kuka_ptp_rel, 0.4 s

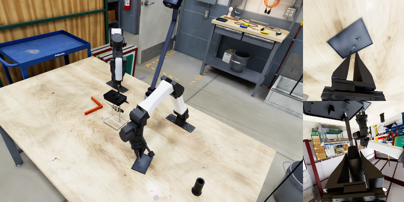R joints 48 -10 92 33 89 -1, 333 6 316, 60 69 -42, -76 65 0, 36. L joints 5 29 87 64 89 -110, 474 301 37, 0 -1 -100, 90 -43 1, 13. Camera 1019 725 921, -65 -46 -60, -63 77 9

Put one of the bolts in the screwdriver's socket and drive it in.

R: PTP_REL {A1 0.25, A2 0.18, A3 0.66, A4 -0.94, A5 0.20, A6 0.04}
R: GRIP(25.6)
